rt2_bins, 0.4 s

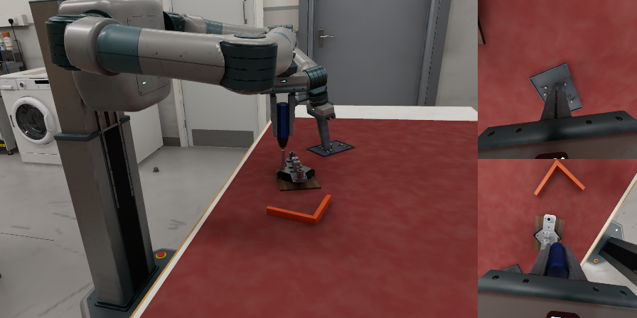R 503 38 159, 0 -1 -100, -95 -30 0, 34. L 616 316 18, 17 11 -98, -52 86 0, 3. Base. Camera 672 -957 488, -28 88 -38, 96 27 -6

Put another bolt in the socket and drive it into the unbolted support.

0 128 128 128 128 128 128 207 128 128 128 128 128 128 255 128 128 128
